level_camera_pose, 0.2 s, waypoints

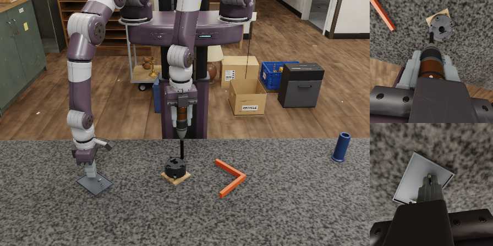R -329 722 833, 0 100 0, -1 0 100, 3. L -12 533 871, 1 100 0, -99 1 -15, 37. Base. Camera 748, 0 53 85, 100 0 0
R418681458500600500499500600003 L497633468501600500401501485037 B500500500

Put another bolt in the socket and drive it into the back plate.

R416677458496600498489501599000 L497634468501600501401501486027
